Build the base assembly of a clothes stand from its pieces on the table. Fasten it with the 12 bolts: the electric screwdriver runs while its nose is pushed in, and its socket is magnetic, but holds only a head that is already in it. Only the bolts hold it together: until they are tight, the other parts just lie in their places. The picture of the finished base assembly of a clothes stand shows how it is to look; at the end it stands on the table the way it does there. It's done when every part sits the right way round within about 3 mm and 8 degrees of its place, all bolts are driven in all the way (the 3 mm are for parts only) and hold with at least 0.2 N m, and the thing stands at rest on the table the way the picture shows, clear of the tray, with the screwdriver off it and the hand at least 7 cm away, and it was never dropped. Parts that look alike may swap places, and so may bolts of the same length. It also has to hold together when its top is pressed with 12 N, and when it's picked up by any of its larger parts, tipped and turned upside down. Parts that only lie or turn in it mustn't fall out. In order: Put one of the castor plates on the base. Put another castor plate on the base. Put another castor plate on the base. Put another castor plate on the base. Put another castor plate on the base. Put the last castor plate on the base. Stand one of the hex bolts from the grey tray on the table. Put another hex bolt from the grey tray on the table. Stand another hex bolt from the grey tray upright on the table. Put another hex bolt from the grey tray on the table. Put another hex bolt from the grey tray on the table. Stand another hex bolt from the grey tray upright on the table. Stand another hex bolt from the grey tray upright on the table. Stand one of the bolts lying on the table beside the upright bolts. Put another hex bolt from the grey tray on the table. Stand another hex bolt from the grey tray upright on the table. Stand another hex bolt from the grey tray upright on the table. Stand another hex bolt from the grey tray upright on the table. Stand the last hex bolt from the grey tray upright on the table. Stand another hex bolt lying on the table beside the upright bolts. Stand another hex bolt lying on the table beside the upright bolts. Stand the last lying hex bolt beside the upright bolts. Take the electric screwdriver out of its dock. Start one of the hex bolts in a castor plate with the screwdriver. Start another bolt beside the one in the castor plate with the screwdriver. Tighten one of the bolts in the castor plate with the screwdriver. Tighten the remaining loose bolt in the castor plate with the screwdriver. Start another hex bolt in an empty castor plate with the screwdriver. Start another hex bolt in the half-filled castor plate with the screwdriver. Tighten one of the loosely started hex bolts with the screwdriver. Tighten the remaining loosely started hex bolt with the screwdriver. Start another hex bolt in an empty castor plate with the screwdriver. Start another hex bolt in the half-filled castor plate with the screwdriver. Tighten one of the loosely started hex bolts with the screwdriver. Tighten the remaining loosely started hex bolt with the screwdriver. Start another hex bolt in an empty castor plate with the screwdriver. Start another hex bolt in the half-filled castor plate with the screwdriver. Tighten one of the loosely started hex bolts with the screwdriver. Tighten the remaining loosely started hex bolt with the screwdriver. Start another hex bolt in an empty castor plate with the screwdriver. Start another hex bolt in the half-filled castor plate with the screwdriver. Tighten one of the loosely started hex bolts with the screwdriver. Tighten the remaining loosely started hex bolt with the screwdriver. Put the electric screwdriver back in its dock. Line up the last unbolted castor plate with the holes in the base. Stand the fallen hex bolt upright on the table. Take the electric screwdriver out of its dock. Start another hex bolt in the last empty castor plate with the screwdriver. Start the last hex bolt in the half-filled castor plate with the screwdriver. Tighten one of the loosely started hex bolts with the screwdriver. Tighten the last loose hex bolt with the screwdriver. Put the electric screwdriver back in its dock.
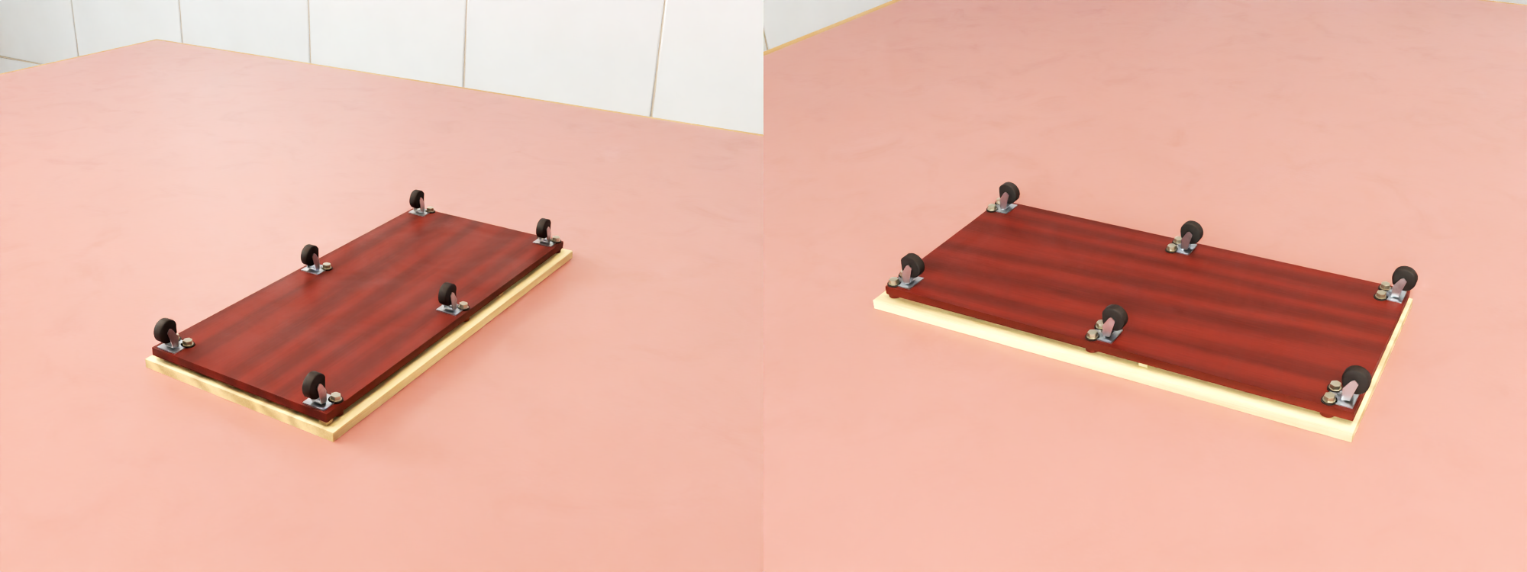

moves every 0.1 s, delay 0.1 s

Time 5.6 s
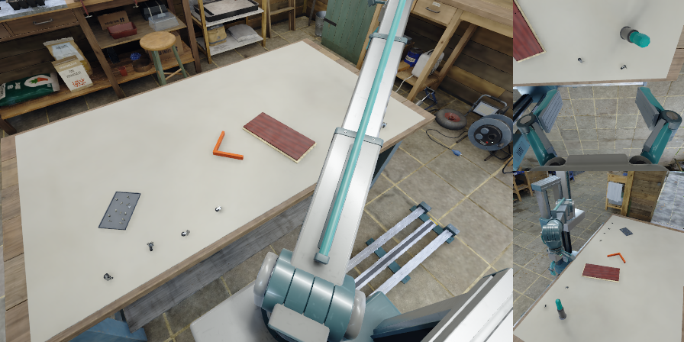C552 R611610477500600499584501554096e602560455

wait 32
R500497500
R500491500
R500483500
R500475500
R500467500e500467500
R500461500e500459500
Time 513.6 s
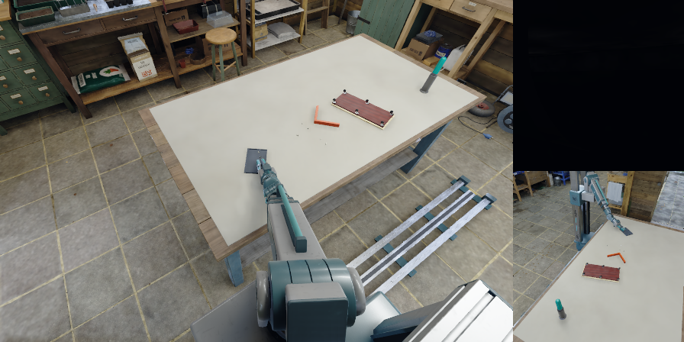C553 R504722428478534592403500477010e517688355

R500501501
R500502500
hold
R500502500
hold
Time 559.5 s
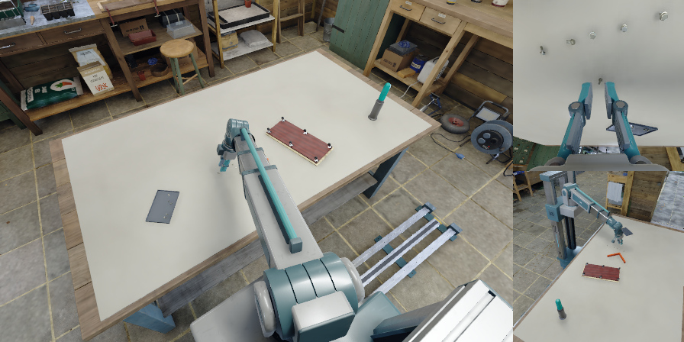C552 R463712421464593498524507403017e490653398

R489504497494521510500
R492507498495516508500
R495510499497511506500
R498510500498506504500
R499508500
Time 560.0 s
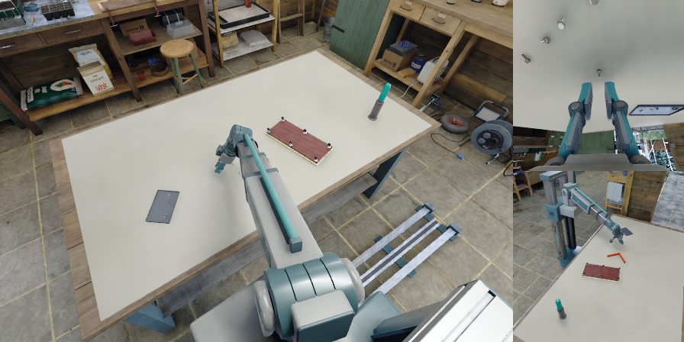C552 R459714420452588502496500400017e493657395

hold
hold
hold
hold
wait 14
R500501500500500500493
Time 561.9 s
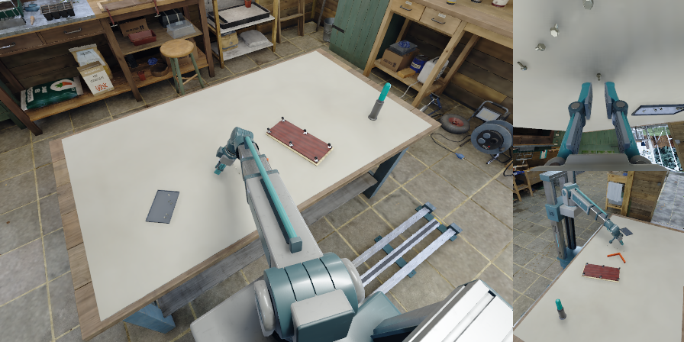C552 R459716420450587502494499400017e493659395

R500503500500498500500
R500505500500497500500
R499506500500496500500
R499506499500496500500
R499506499500496500500
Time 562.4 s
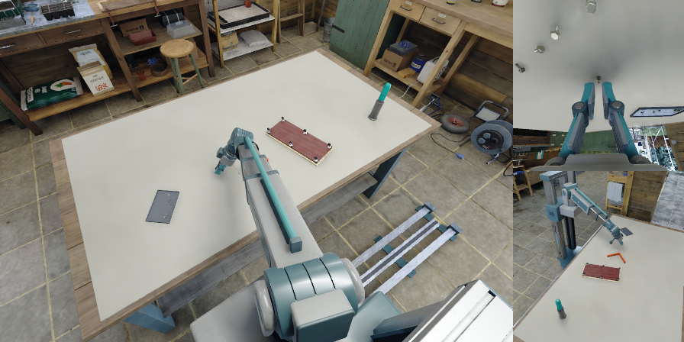C552 R459717420450587501497499400010e493660396

R499506499500496500500
hold
hold
R500501500
R500501500
R500502500
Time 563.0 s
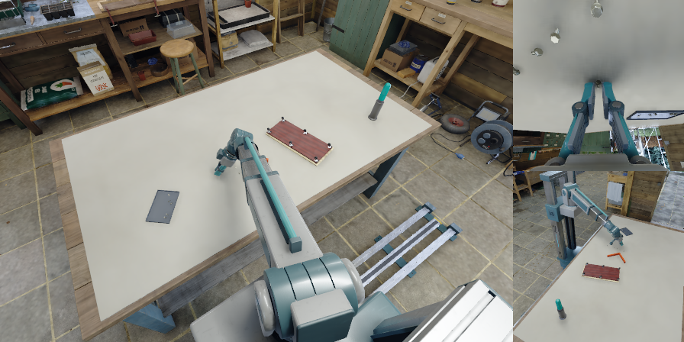C552 R458719420450587499501499400010e493662397

hold
R500502500
hold
R500502500
R500503500
R500500500
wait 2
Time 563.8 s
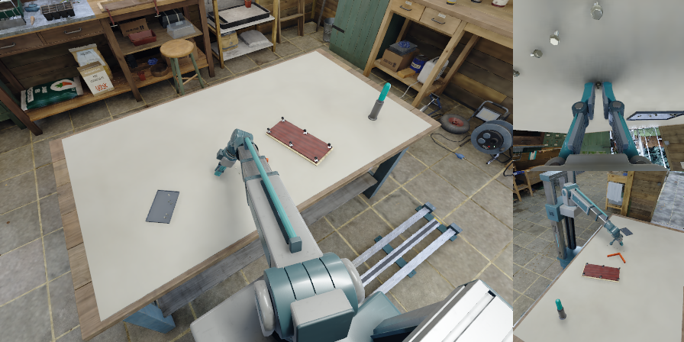C552 R458719420450587499501499400010e493663397

hold
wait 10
R500500500500500500490
hold
hold
hold
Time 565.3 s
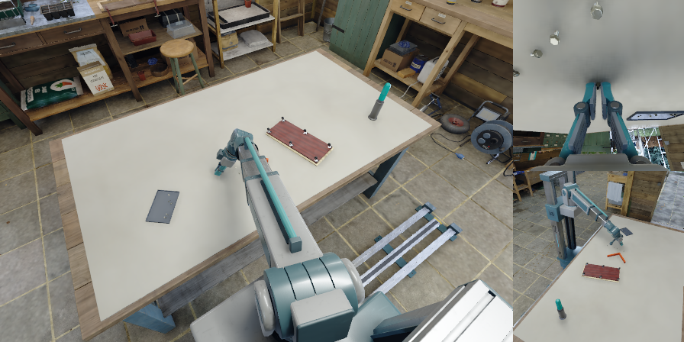C552 R458719420450587499501499400006e493662397

hold
hold
hold
R500498500
R500494500
R500493500500506500500
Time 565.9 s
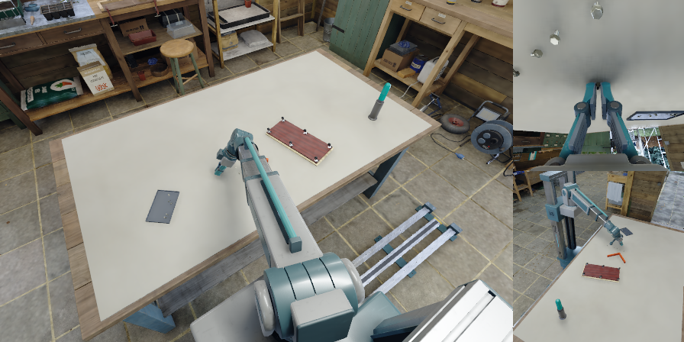C552 R458719420450587499501499400006e493662397

R500493500500513500500
R500495500500522500500
R500497500500529500500
R500499500500534500500
R500500500501538500500
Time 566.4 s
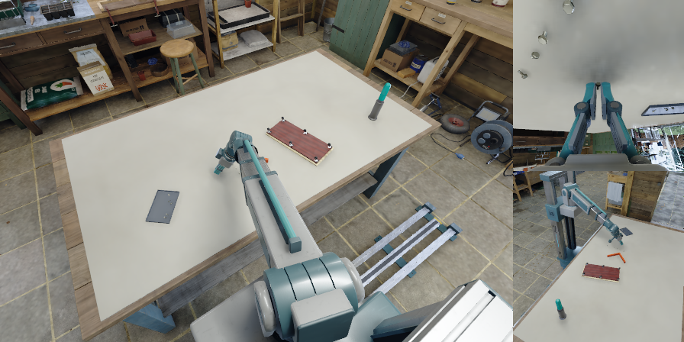C552 R458717420452587510478499403006e492660392

R500500501501538500500
R500499500501538500500
R501499501500534500500
R500499500500529500500
R500502501500520500500
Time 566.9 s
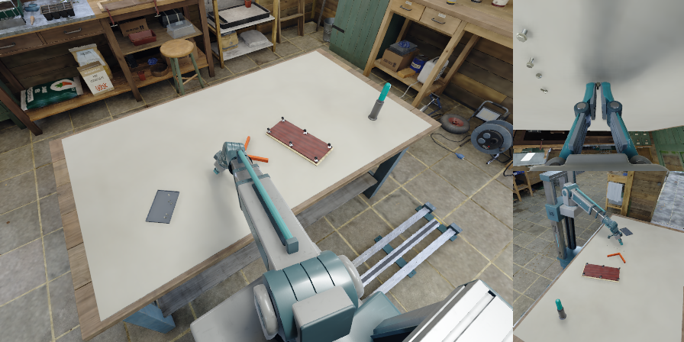C552 R459717420463587532434500425006e488660380

R500505501500512500500
R500507501
R500507500
hold
hold
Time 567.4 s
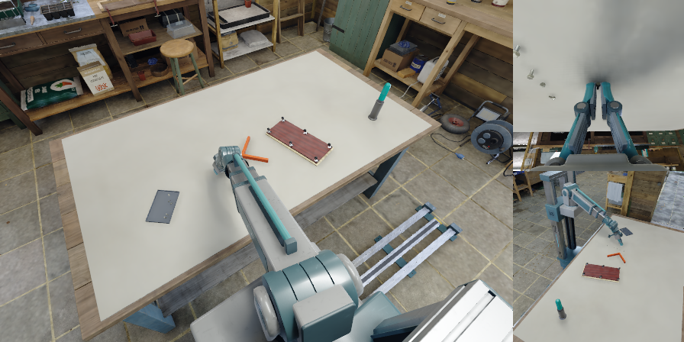C552 R459719420468587537424500435006e485661377

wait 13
R500500500500500500514
R500500500500500500507
hold
hold
R499497500501500501500
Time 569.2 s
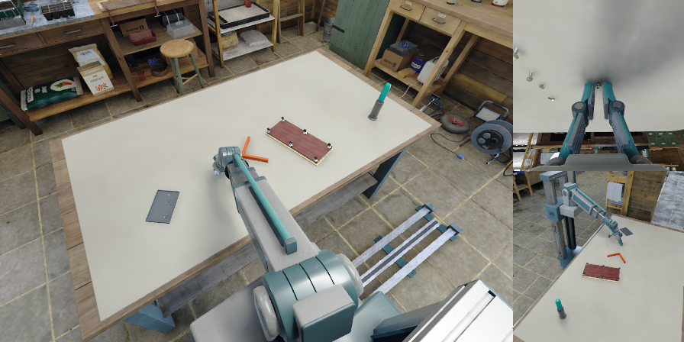C552 R459719420468587537424500435014e485661377

R496489498503500502500
R491479496506500505500
R483471491511500509500
R478469488516500514500
R480473488520499517500
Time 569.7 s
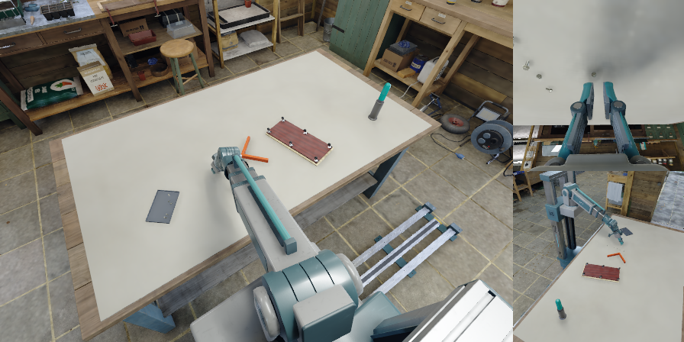C552 R456714419465584542424500435013e485659373

R486479491522499519504
R497490496520500517500
R507500501516501514500
R515508504513501511500
R518512505512501510500
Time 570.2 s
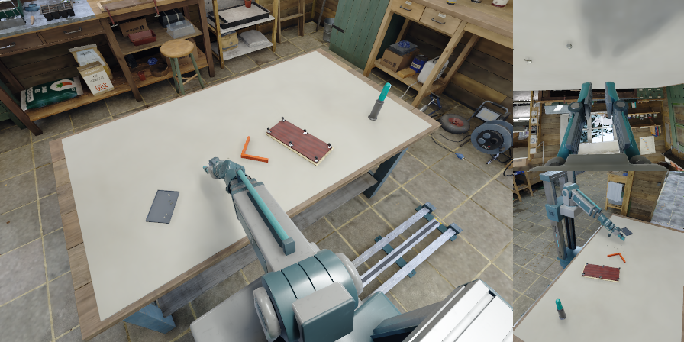C552 R451707416447560560425500434017e490663360

R519514505512500509500
R520516505512500509500
R518517504510501508500
R513519504508501506500
R508516502
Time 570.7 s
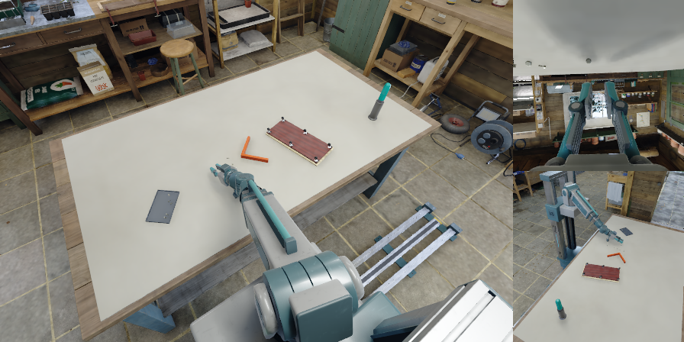C552 R458713418441543568425500434017e498676358

hold
hold
hold
hold
hold
hold
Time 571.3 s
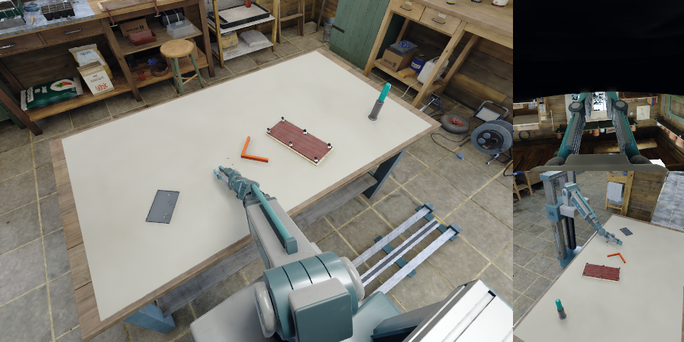C552 R460717418440538570424500435017e500681358

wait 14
R500501500500500500493
R499502500500502500500
R499504500500503500500
R500504500500504500500
R500505501500505500500
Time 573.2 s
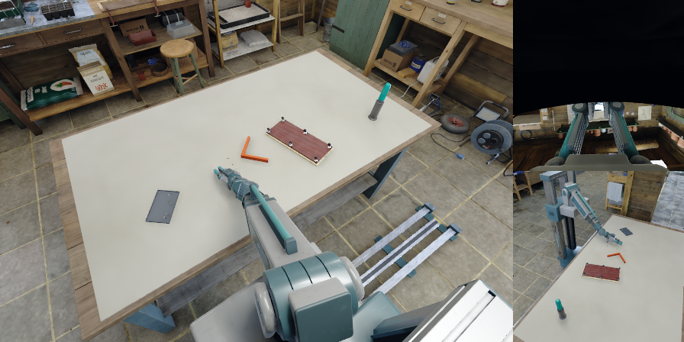C552 R460717418441538571423500436010e499682358

R501505501500505500500
R500505501500504500500
R500504500500503500500
hold
R500502500
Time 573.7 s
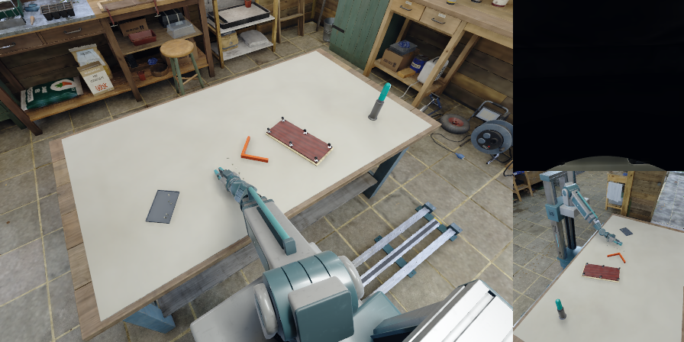C552 R460719418445538575419500441010e498683356

hold
R500502500
hold
R500502500
hold
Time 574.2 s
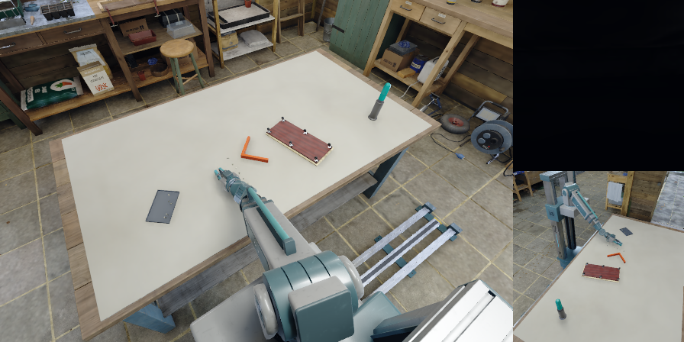C552 R460720418446538575419500441010e497684356

R500502500
hold
R500502500
R500500500
hold
hold
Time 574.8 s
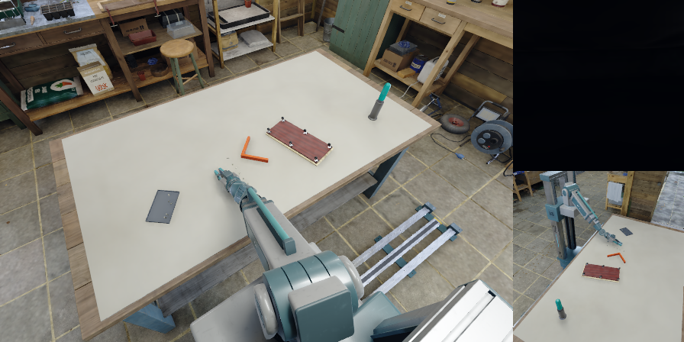C552 R460720418445538575419500441010e497684356

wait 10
R500500500500500500490
hold
hold
hold
hold
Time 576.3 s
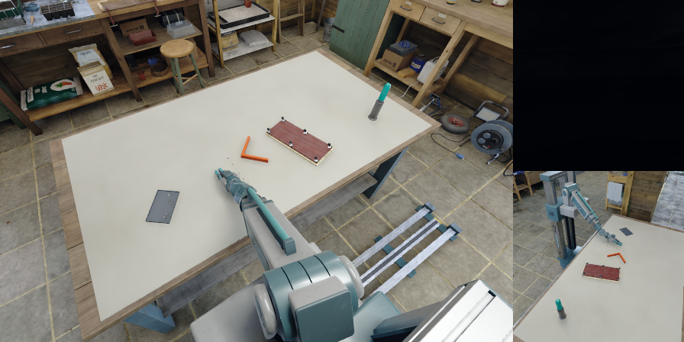C552 R460720418446538575419500441007e497684356

hold
hold
R500499500
R500497500
R500494500
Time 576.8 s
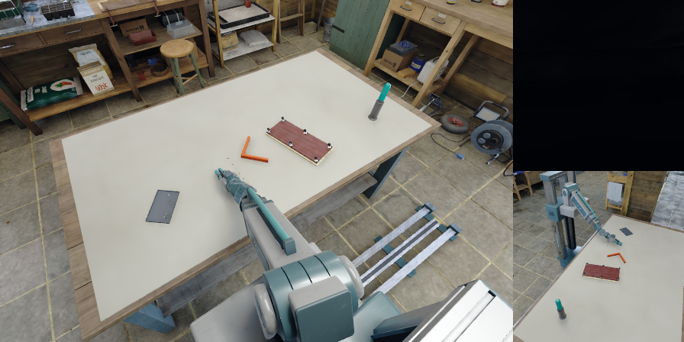C552 R460720418446538575419500441006e497684356

R500491500
R500488500
R500488499
R500491499
hold
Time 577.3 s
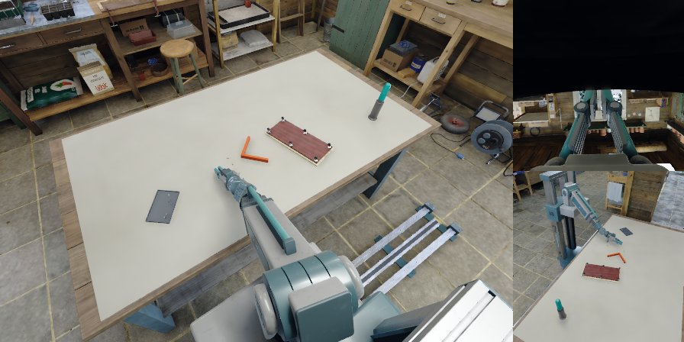C552 R460716418446538575419500441006e497681356

R500498500
hold
hold
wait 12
R501496498497499498500
R504492496494498496500
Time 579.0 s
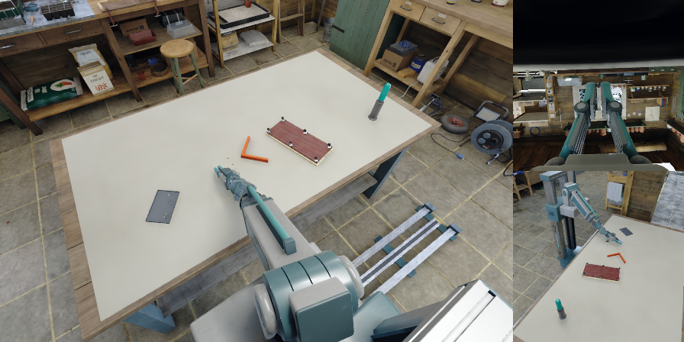C552 R460715418446538575419500441006e497680356

R507489494491497494500
R508488494490497492500
R507488495489497492500
R507489495489497491500
R507489495488497491500
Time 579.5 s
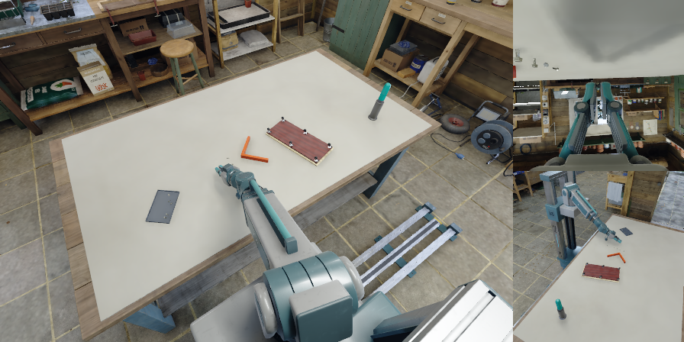C552 R462711416446551567422500438006e499671356

R509490494487497490500
R511489492484496487500
R515489489480495483500
R519490486476494479500
R525494483473493474500
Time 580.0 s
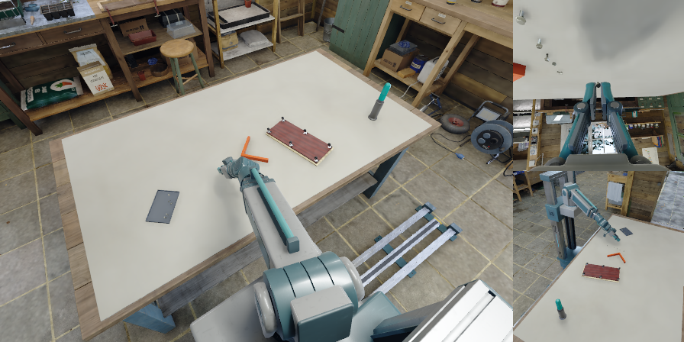C552 R465707413453572551426499433006e499659360

R529499480470492471500
R531505480470491469500
R529511481471492470500
R525516483474492472500
R520519485477493475500
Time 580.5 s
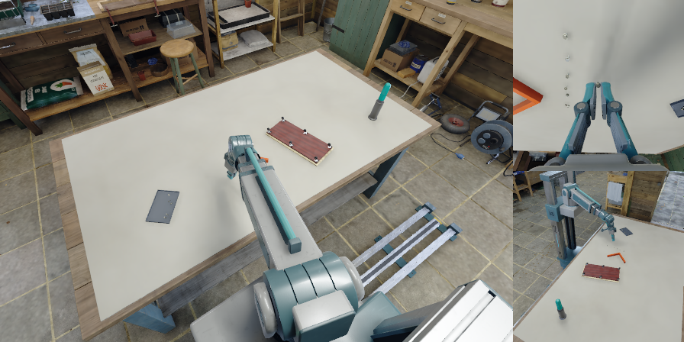C552 R477708405483597514433499426006e495647372

R516520488481494479500
R511521490485495484500
R507521494490496489500
R503519497
R501513499
